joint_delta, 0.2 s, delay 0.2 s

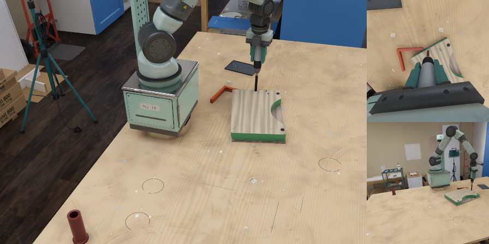R joints -34 33 15 115 -14 33 154, 298 289 956, 0 2 -100, 100 -9 0, 32. Camera 557 -1236 1749, -30 76 -58, 94 34 -5

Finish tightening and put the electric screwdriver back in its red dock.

R504498502504501492497468
